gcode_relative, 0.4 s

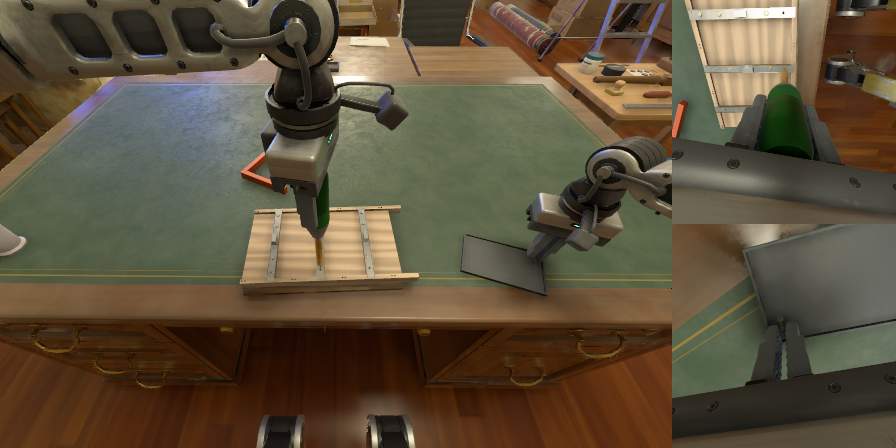R 417 -387 23, 0 0 -100, 34 94 -1, 7. L 374 29 197, 0 0 -100, -98 20 0, 37. Base. Head 0 50. Camera 117 0 466, 64 0 -77, 0 -100 0

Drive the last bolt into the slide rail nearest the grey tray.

T1 G91 G1 X-0.3 Y0.4 Z-7.7 A0.0 B0.0 C0.0 S8.6
T2 G91 G1 X-0.1 Y0.4 Z-6.8 A0.0 B0.0 C0.0 S0.0
